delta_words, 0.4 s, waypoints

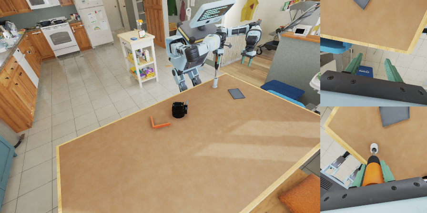R 437 603 1299, 1 100 0, -2 0 -100, 36. L 718 675 1354, 0 100 0, -48 0 88, 60. Base. Camera 1617, -7 63 77, 99 11 0

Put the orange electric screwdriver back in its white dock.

R right 4 down 12 near 2 close 36 L right 0 B500500500
